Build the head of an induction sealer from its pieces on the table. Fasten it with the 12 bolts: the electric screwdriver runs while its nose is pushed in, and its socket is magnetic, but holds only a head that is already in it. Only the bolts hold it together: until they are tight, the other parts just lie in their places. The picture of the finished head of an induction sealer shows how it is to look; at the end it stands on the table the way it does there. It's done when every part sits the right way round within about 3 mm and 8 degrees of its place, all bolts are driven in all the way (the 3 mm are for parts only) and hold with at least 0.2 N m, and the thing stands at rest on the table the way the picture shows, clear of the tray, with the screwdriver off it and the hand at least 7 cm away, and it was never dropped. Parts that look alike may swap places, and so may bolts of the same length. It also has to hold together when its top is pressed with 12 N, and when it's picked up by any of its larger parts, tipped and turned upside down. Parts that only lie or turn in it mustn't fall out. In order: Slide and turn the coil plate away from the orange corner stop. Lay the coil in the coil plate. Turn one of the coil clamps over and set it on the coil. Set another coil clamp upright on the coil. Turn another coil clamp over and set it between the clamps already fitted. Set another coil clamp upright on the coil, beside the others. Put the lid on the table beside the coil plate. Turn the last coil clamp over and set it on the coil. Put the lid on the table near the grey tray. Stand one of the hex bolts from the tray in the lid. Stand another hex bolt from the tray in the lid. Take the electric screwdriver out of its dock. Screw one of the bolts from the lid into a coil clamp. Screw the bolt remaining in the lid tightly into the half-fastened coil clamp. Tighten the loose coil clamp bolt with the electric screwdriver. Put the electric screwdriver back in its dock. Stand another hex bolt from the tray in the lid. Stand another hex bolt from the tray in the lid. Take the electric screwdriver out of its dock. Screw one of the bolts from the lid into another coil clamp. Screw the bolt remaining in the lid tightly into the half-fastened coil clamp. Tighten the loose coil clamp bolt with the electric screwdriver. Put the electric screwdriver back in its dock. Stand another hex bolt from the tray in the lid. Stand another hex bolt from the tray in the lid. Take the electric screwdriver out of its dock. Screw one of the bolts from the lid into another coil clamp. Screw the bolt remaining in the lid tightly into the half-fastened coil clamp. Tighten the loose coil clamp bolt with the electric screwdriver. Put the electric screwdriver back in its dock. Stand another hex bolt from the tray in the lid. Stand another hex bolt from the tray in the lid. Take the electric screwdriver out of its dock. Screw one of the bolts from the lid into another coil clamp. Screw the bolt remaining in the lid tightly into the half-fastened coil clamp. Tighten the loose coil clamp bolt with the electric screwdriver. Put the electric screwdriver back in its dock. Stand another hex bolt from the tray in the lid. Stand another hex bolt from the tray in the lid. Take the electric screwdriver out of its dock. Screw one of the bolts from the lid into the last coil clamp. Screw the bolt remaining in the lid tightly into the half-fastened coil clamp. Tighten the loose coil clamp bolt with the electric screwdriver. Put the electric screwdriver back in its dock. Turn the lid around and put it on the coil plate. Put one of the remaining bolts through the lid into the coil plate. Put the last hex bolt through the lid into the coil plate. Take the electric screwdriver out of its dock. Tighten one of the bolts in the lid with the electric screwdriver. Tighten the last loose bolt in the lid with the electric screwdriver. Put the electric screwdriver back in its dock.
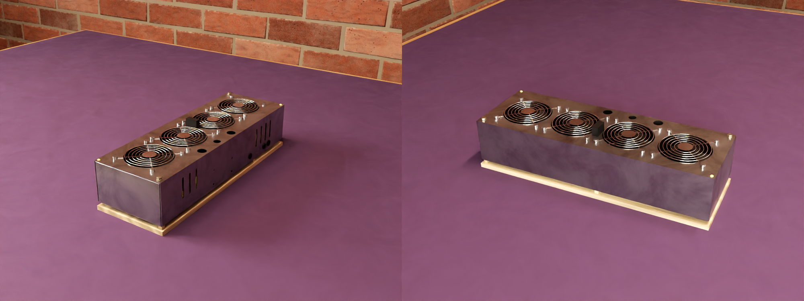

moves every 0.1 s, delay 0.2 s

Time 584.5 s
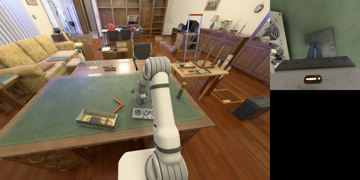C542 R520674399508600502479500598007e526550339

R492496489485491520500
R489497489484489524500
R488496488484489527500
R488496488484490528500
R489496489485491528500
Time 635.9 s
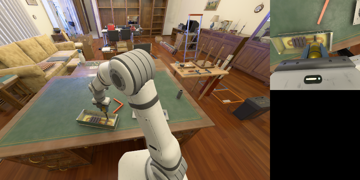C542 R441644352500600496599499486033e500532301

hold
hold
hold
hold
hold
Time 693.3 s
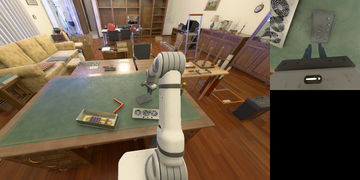C542 R534657406507600506443499582023e532545334

R477524497501504500500
R485517498500503500500
R491510498
hold
hold
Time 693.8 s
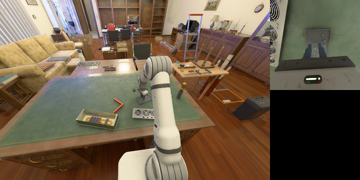C542 R522670405508599506450499587023e525550339

hold
hold
R500500500
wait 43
R500500500500500500497
R500501500
R500502500500500500497
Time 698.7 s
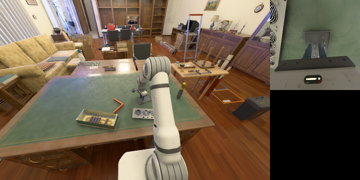C542 R521671404508599506450499587023e525550339

R500503499500499501497
R500505499501498501497
R500506499501498500497
R500507499500499500497
R500508500500500500497
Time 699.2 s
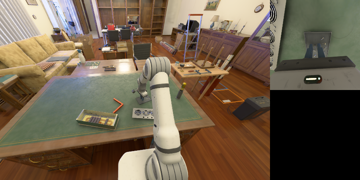C542 R521673404507599507449498586014e525550339

R500507500500500500497
R499505499
R500504499
hold
hold
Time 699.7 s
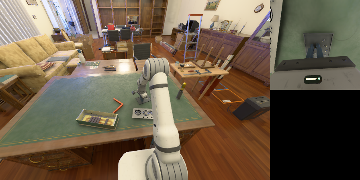C542 R521677404507599507448498586010e525552341

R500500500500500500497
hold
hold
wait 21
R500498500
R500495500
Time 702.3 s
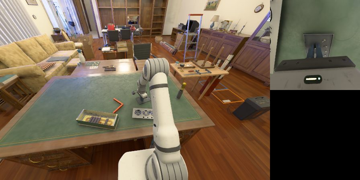C542 R521677404507599507448498586007e525552341

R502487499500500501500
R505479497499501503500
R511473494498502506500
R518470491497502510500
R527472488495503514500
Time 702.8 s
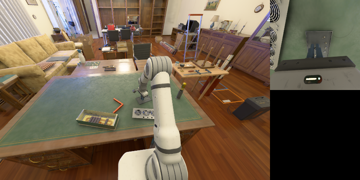C542 R523669403503600505450497586007e528548337

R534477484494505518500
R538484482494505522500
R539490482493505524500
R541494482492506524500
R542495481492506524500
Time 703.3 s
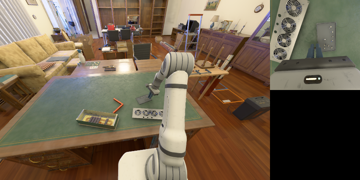C542 R540658396473596498458490590007e543543332

R543495480492505524500
R543495480491504525500
R543496481490504524500
R544498482490504524500
R542503482490503523500
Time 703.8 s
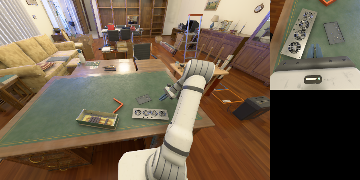C542 R563656385432573489472488595007e567551334

R541511483490503521500
R535517485492502518500
R528520488494501514500
R518519492495500509500
R510515495497500506500
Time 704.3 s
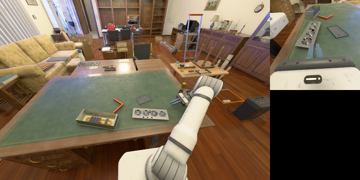C542 R585661377410540485481494598007e591574337

R504509497
hold
hold
hold
hold
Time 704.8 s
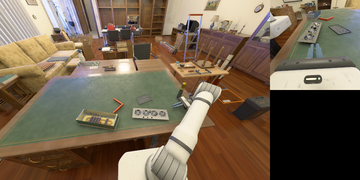C542 R589666375407532483481496598007e598585338

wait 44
R498500499
R495501498
R489501496
R482502494
R478502493
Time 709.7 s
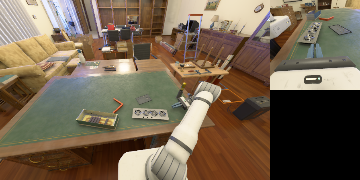C542 R587666374407532483481496598007e596583338

R476502493
R478502494
R483502495
R490502497
R494502498
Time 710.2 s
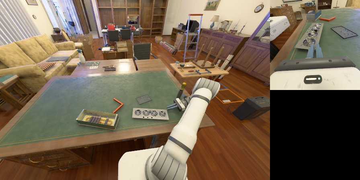C542 R576668371407532483481496598007e593578339

hold
R499500500
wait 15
R500501500
R500502501
hold
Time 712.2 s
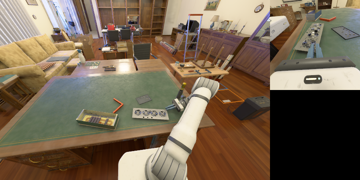C542 R574668370407532483481496598007e591578339

R500501501
R501502500
hold
R500500500
hold
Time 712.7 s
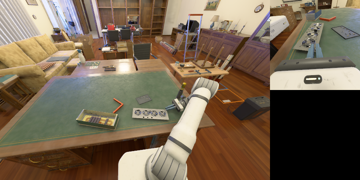C542 R574669371407532483481496598007e592578340

hold
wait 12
R500500501
R500501500
R499501500
R499501499
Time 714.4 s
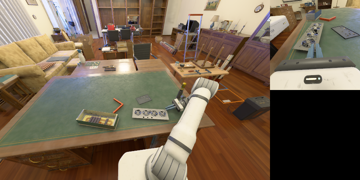C542 R574669371407532483481496598007e592579340

hold
R499501498
R500501498
R500501499499500500500
R501501499
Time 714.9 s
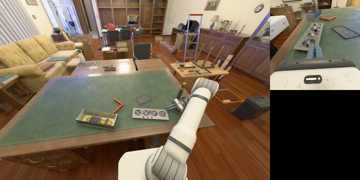C542 R574669371407532484481496598007e592578340

hold
R501500500
hold
R501501501
hold
R500501501
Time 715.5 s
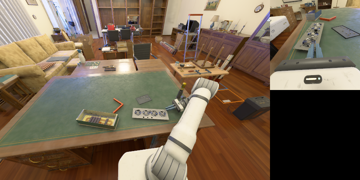C542 R574670371407532483481497598007e592579340

R500501502
hold
R499501501
hold
R499500500
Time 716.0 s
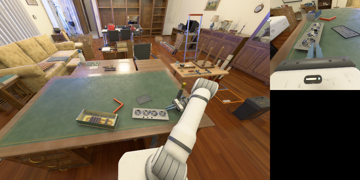C542 R574670371407532483481497598007e592579340

R499500499
hold
hold
hold
hold
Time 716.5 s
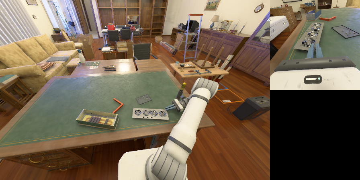C542 R574670371407532483481497598007e592579340

hold
hold
R500501500
R500502500
hold
R500502500
R500503500
R500503500
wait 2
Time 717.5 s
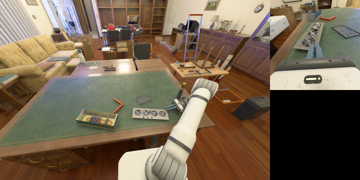C542 R574670371407532483481497598007e592580340

hold
hold
hold
R500501500500500500507
hold
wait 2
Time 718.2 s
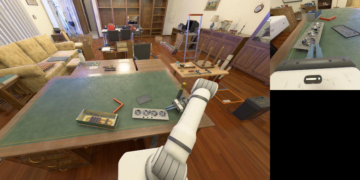C542 R574671371407532483481497598012e592580340

hold
hold
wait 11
R501498501500500499500
R502496502
R500494505498501496500
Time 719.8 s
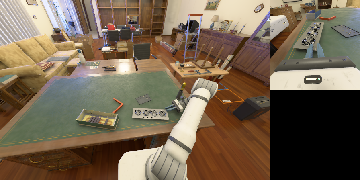C542 R574671371407532483481497598014e592580340

R495495508494502491500
R486497513491504485500
R480500518488506480510
R474502521486509476500
R471504522486511474500
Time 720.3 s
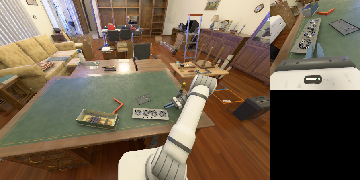C542 R570668376413546483486510599014e587574340

R470504523487513473500
R471503524488514473500
R471502523490516473500
R472501522491517474500
R473501522493517476500
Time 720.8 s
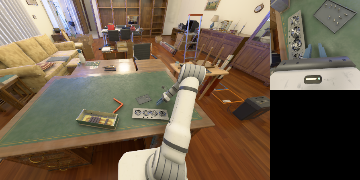C542 R553669388440578484520534592024e567560341

R474502522495517477500
R475502520496517478500
R477500519497516479500
R479500519499516480500
R480500518500516481500
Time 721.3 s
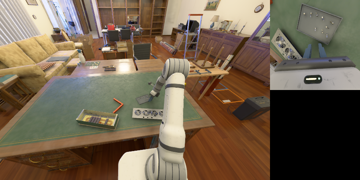C542 R536670400474596488561526575024e547553341

R482500516501515483500
R484499514502512486500
R488499510502509490500
R493499507502506494500
R497500503501503497500
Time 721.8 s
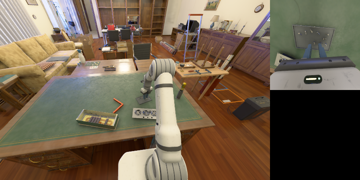C542 R525670409502600492582503557024e533554343

hold
hold
hold
hold
hold
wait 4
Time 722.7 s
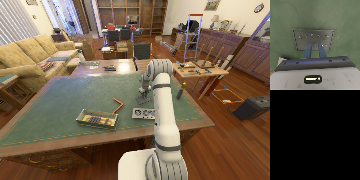C542 R524670410506600493585499553024e530554343

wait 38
R500500500500500500497
hold
R500502500
R499504500500500500497
R499506500
R499507500500499500497
R500508500
R500508501500500500497
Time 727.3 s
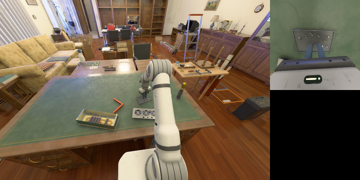C542 R524673410506600493584499553015e530556344

R500508500
R500507500
R500505500
hold
R500501500500500500497
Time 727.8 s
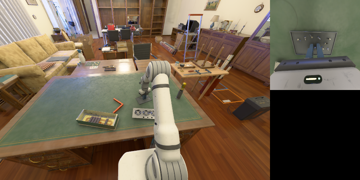C542 R523677410506600493584499554012e529558346

hold
R500501499500500500497
hold
hold
R500501500
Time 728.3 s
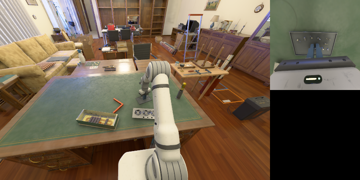C542 R524677411506600493584499554007e529558346

hold
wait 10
R500499500
R499496500
R499491499499497501500
R498488497497494503500
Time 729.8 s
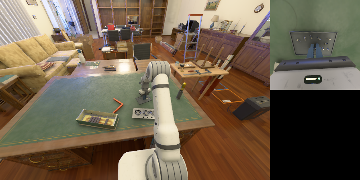C542 R523677410506600493584499554006e529557346

R497489495495491507500
R495492492493486510500
R493495490492481514500
R491497488492478517500
R491499488493477520500
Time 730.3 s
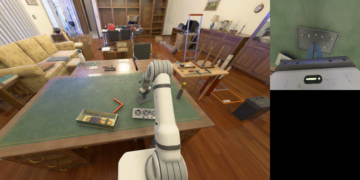C542 R522672408498599486575510565006e531556345

R490498488494476521500
R490497488495477522500
R490497487496478523500
R491497487497478524500
R491497487498479525500
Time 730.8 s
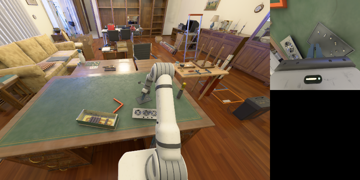C542 R519669401471590467527541587006e537563350

R491497488500481526500
R491496488501482527500
R491496488502483527500
R491496489503484528500
R492495489503486529500
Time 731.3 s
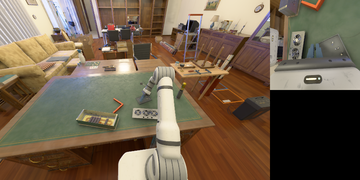C542 R516668394448570451473541587006e541572355

R493495489504488529500
R493496490505490527500
R494496491505492524500
R496497494504494519500
R497498496502496513500
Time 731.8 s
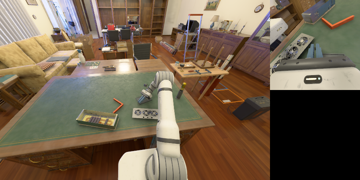C542 R513667390432545442441514579006e544579359

R498499497501498507500
hold
hold
hold
hold
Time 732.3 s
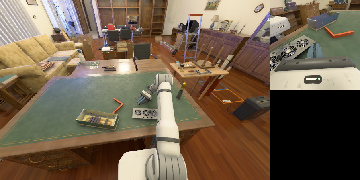C542 R512667388428533439435497576006e545584361

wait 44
R498500498
R495500495
R490500491
R485501487
R483501483
